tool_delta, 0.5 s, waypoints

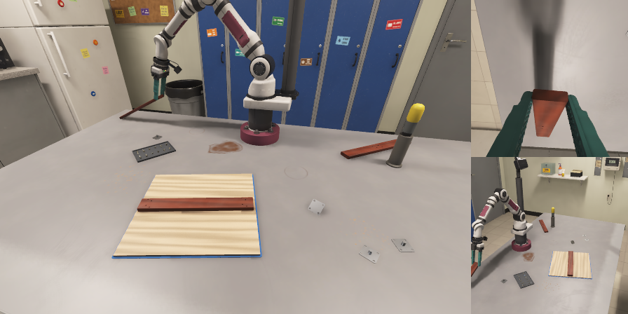R -374 291 1053, -28 95 9, -32 0 -95, 40. Camera 434, -1 52 85, 100 2 0

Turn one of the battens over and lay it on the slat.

R389501421501467500498
